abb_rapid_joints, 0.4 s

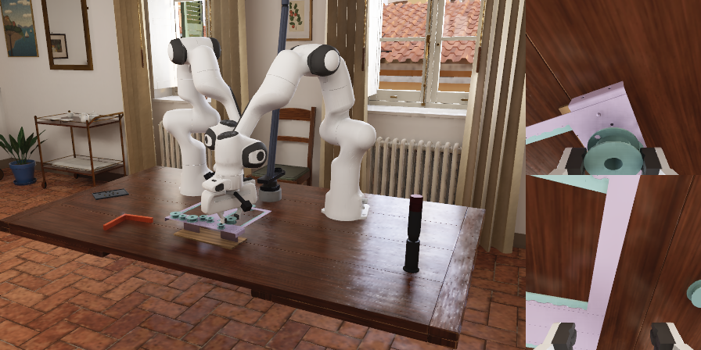R joints 36 5 18 155 -6 20 -39, 292 -23 102, 0 0 -100, -99 -15 0, 57. L joints 30 18 -3 132 2 30 91, 530 122 109, 0 0 -100, 91 -41 0, 40. Camera 1797 916 669, -85 -45 -27, -46 89 -1
T_ROB_R: MoveAbsJ [36.4,5.5,18.0,154.5,-5.8,20.4,-38.8], vmax, fine, tool0;
T_ROB_R: g_MoveTo 56.8;
T_ROB_L: MoveAbsJ [29.7,18.1,-2.8,132.3,1.9,29.6,91.5], vmax, fine, tool0;
T_ROB_L: g_MoveTo 39.8;

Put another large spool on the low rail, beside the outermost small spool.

T_ROB_R: MoveAbsJ [36.1,4.7,23.6,157.6,-6.4,18.2,-65.8], vmax, fine, tool0;
T_ROB_L: g_MoveTo 34.9;
